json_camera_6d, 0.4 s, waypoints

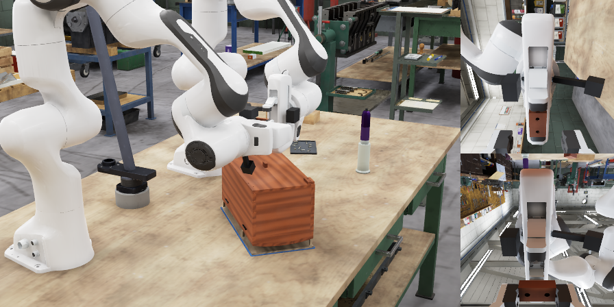R 73 -74 1606, 48 -28 83, -88 -15 46, 31. L 91 -85 1634, -48 28 -83, 1 95 32, 43. Camera 757, -1 -95 -32
{"right": {"position": [0.073, -0.074, 1.606], "rotation": [0.008, 0.948, 0.318, -0.876, -0.146, 0.460], "gripper": 0.031}, "left": {"position": [0.091, -0.085, 1.634], "rotation": [-0.878, -0.147, 0.456, 0.005, 0.949, 0.316], "gripper": 0.043}}

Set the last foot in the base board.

{"right": {"position": [0.073, -0.074, 1.606], "rotation": [0.008, 0.948, 0.318, -0.876, -0.146, 0.460], "gripper": 0.000}, "left": {"position": [0.083, -0.080, 1.622], "rotation": [-0.878, -0.147, 0.456, 0.005, 0.949, 0.316], "gripper": 0.043}}
